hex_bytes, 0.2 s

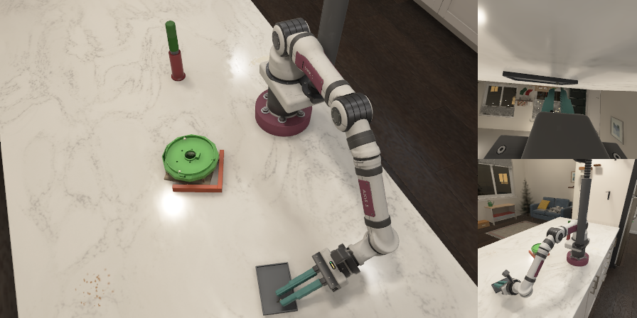R 93 912 314, -85 39 -36, 39 0 -92, 12. Camera 943, -1 80 61, 100 1 0

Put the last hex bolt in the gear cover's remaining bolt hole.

8197F08077E58007F5DB1
